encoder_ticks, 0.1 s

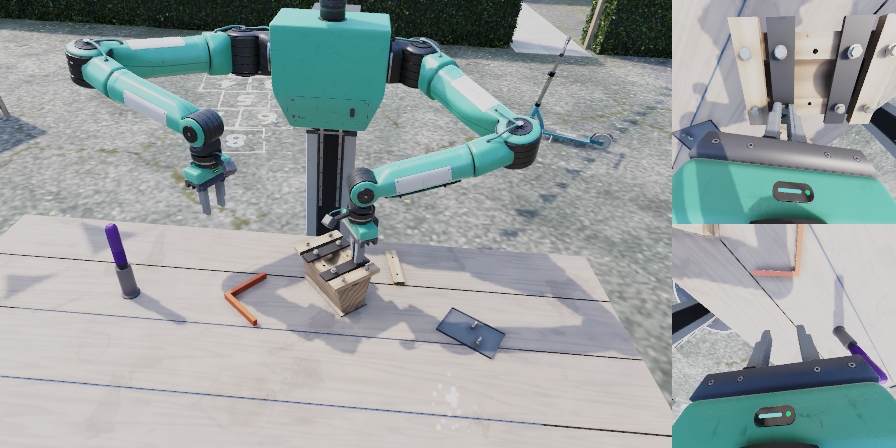R joints 96 56 -105 122 -92 79 5, 483 -251 1010, 0 0 -100, 87 -50 0, 37. L joints 79 34 -102 110 -105 76 -164, 501 113 897, 0 0 -100, -89 -46 0, 9. Torso joints 707. Base. Camera 1412 95 1659, -81 -4 -59, -7 100 4
3144,2687,849,3432,997,2952,2104,37,2950,2440,888,3299,850,2917,180,9,707,0,0,2048

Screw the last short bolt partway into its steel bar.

3144,2688,849,3433,997,2953,2105,37,2949,2442,893,3303,850,2922,184,7,707,0,0,2048
